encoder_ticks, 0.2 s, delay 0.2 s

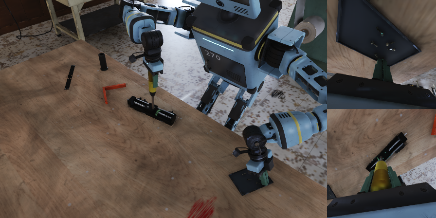R joints 138 31 -98 104 -75 88 92, 484 -114 211, 1 0 -100, -34 -94 -1, 35. L joints 118 68 -111 110 61 -89 138, 448 473 18, 0 48 -88, -100 -1 0, 2. Torso joints 363. Base. Camera 1092 535 879, -53 -50 -68, -70 72 1
3620,2400,935,3233,1193,3046,3091,35,3394,2818,779,3294,2743,1035,3621,2,363,0,0,2048

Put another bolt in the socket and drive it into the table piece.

3618,2398,934,3231,1193,3046,3090,25,3393,2817,779,3292,2743,1038,3620,0,363,0,0,2048
